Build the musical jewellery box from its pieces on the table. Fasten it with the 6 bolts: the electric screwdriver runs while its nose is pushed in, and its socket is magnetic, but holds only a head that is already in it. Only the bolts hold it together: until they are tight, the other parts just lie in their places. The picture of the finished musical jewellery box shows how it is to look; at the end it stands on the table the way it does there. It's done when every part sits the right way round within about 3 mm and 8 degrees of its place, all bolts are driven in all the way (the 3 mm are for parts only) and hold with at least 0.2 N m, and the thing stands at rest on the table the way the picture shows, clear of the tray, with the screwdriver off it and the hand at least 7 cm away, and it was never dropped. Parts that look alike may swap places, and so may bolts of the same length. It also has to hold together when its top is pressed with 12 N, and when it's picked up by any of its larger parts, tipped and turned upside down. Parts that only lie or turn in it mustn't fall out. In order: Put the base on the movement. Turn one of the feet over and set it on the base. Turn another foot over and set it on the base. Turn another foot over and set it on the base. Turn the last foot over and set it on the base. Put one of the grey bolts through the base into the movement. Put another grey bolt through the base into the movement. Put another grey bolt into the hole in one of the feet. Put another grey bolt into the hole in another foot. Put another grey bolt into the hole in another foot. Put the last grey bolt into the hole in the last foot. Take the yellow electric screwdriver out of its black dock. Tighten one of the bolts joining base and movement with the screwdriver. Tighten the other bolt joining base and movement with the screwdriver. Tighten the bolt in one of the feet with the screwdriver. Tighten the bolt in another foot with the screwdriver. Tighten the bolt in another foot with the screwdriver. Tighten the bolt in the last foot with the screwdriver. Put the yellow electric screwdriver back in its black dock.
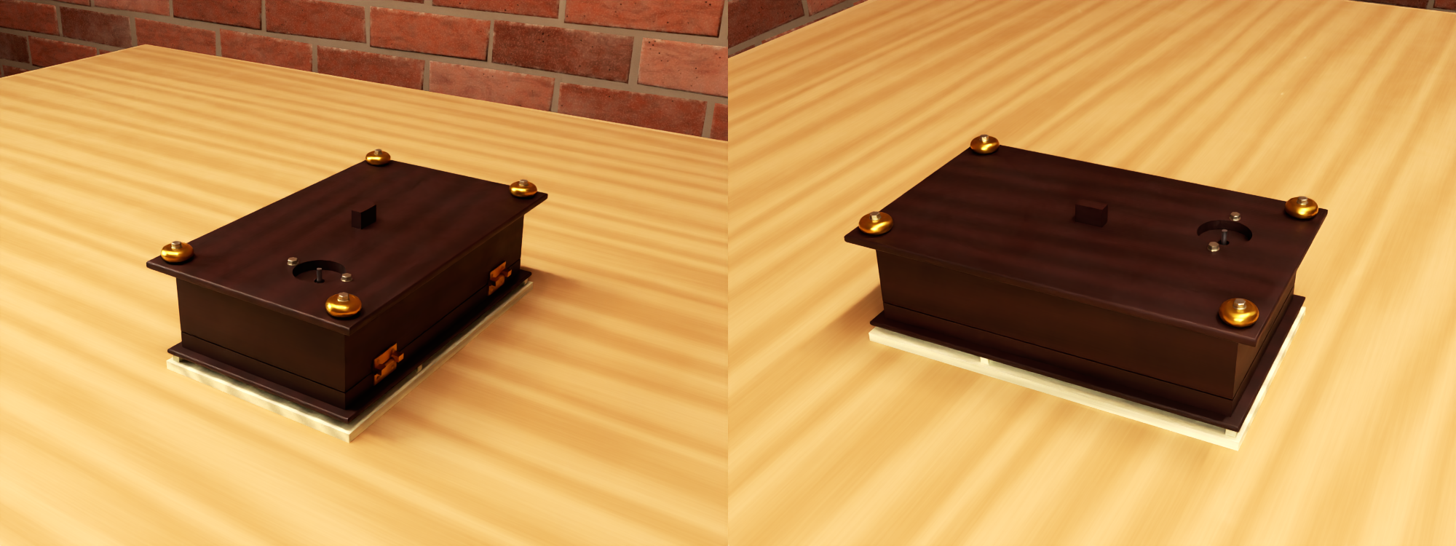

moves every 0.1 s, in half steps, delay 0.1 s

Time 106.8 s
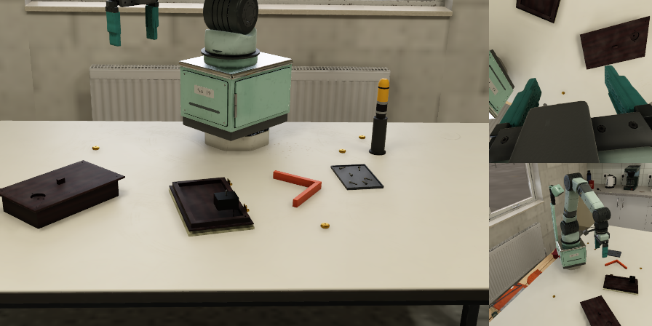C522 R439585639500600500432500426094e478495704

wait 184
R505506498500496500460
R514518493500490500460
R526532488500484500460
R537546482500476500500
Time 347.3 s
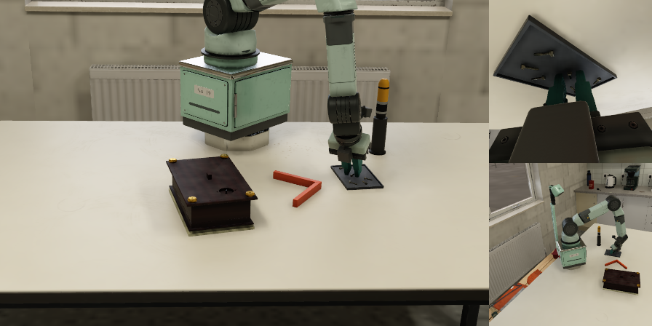C522 R574674669523586545411500546017e546545664

R498496499532500484500
R499498497532500484500
R499498497533502482500
R498496499530502483500
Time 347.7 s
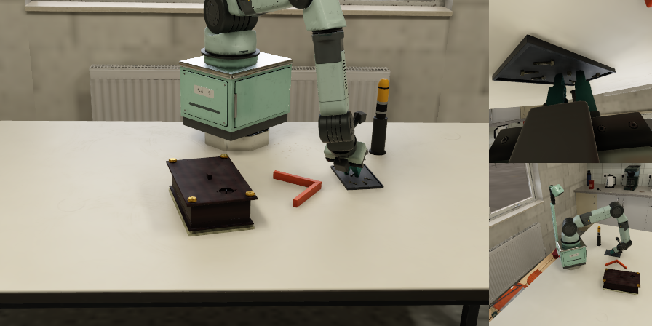C522 R574674669533571563411500546017e539554655

R498496499527500484500
R499498497524500487500
R499500497518500491500
R500500500512500494500
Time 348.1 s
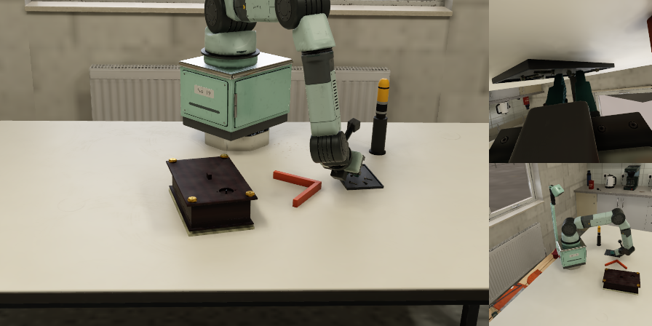C522 R574673668539555574411501546017e533564648

hold
hold
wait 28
R500502500500502500500
R501504498500504500500
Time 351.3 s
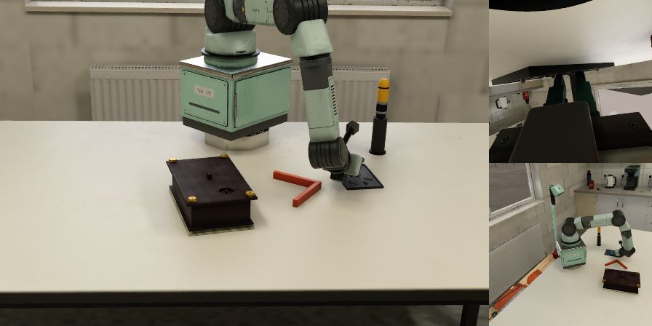C522 R574673668540550576411500546017e532567647

R501504498500504500500
R501504498500504500500
R500504500500504500500
R498504499
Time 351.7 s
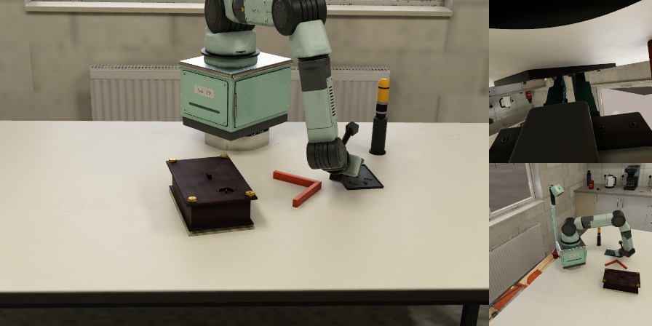C522 R574674668542550575413500549017e532568647

hold
hold
R500504500
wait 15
R500502500
R500500500
hold
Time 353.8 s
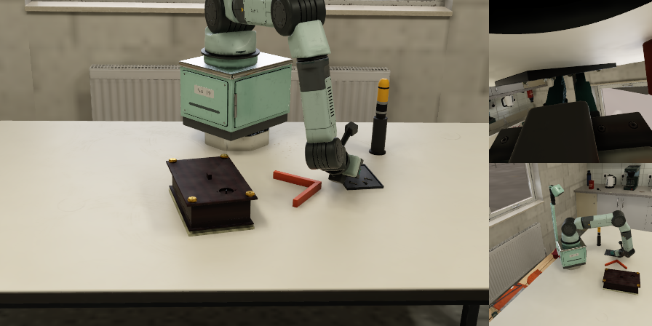C522 R574674668543550575413500550017e531568647

R502500501
hold
R500500500500500500483
R500500500
hold
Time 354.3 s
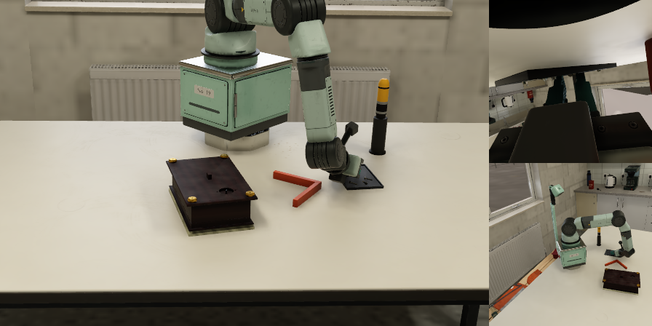C522 R574674668543550575413500550017e531567647

hold
hold
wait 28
R500496500e507496503
R498478499
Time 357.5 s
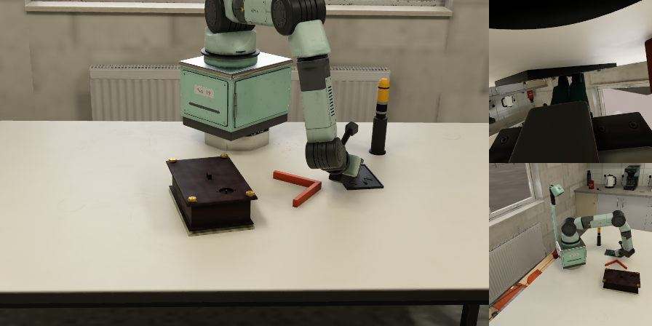C522 R574674668543550575413500550006e531568647

R492464494496500503500
R472464475488504507500
R452470457479506512500
R437474446472506518500
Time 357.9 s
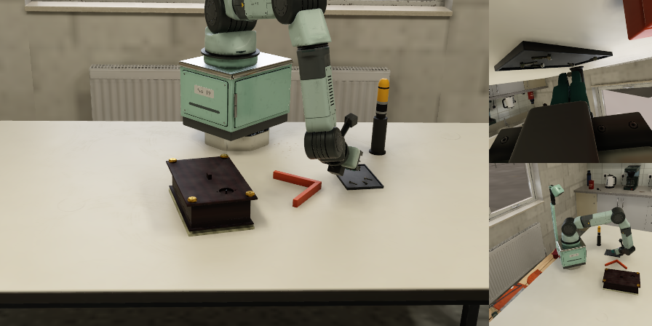C522 R571668666543554572414500551006e531560648

R432480443471506519500
R428482441470506521500
R426484441470508521500
R426482441468508520500
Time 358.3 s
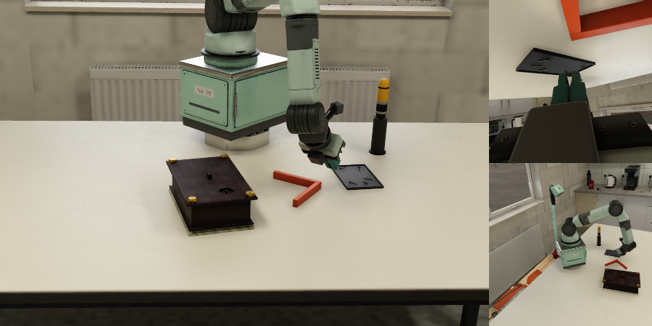C522 R557663654538573557417500555006e527545652

R425480440467508522500
R425478440469506523500
R425478438471506524500
R426478441471508524500
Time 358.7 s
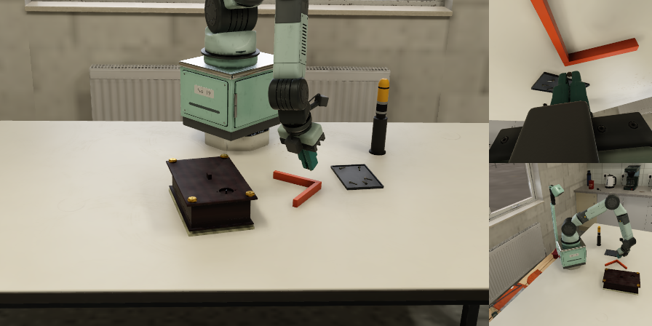C522 R541659641528589536420501560006e524534657

R425478438471508524500
R425480438471506524500
R423478434470506526500
R423478434471508524500
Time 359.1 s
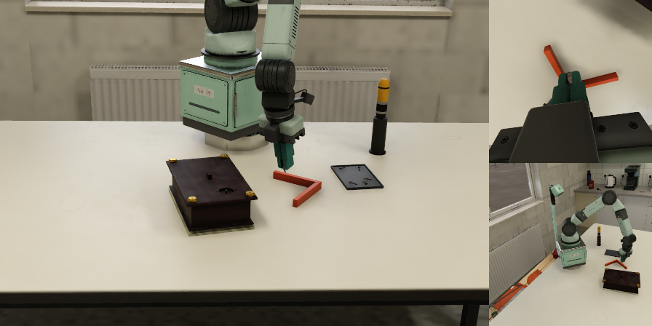C522 R525654628513598515423500564006e524528662

R422480436473508525500
R425478438472508526500
R431478440472508526500
R428476441472508526500
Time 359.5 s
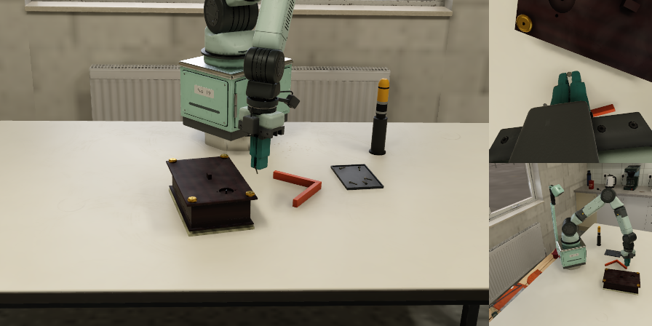C522 R509650614495600495427500568006e526526664

R426478442474508527500
R434486448477506525500
R446496459482504520500
R469512476488504512500
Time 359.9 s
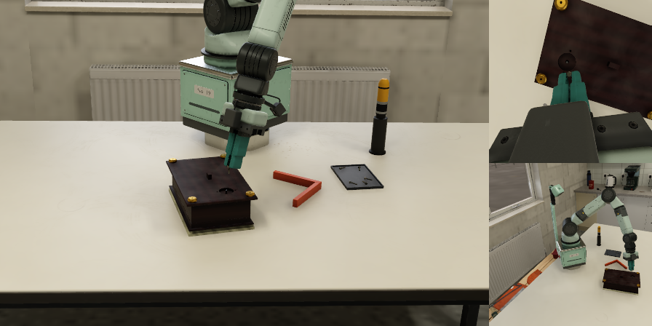C522 R496646604479595479430500572006e531528665

R488524492
R498520499499500502500
hold
hold
